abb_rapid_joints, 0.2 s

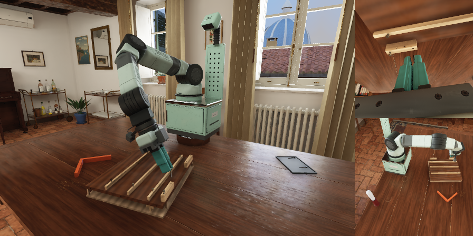R joints 16 69 50 87 -30 40 -73, 510 201 115, -10 45 -89, -97 -24 -2, 7. Camera 928 534 406, -80 -55 -24, -57 82 -1
MoveAbsJ [16.5,69.3,50.2,87.3,-29.6,39.9,-72.8], vmax, fine, tool0;
g_MoveTo 6.5;

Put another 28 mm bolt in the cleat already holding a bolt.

MoveAbsJ [16.2,70.3,49.6,86.8,-29.9,39.3,-73.0], vmax, fine, tool0;
g_MoveTo 7.3;
